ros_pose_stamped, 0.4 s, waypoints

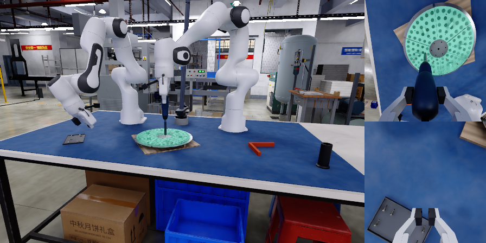R 467 -395 81, -43 25 -87, 49 87 1, 10. L 441 18 232, 0 1 -100, -97 -25 0, 36. Camera 1406 326 380, -95 -21 -24, -22 97 1
right_pose: {position: {x: 0.4671, y: -0.3946, z: 0.0808}, orientation: {x: -0.244, y: -0.935, z: -0.068, w: 0.250}}
right_gripper: {position: 0.0099}
left_pose: {position: {x: 0.4411, y: 0.0176, z: 0.2322}, orientation: {x: -0.790, y: 0.613, z: 0.003, w: 0.003}}
left_gripper: {position: 0.0360}

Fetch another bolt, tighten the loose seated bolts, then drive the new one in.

right_pose: {position: {x: 0.4478, y: -0.4565, z: 0.0662}, orientation: {x: -0.124, y: -0.989, z: -0.013, w: 0.084}}
left_pose: {position: {x: 0.4411, y: 0.0176, z: 0.2332}, orientation: {x: -0.790, y: 0.613, z: 0.003, w: 0.004}}
left_gripper: {position: 0.0266}
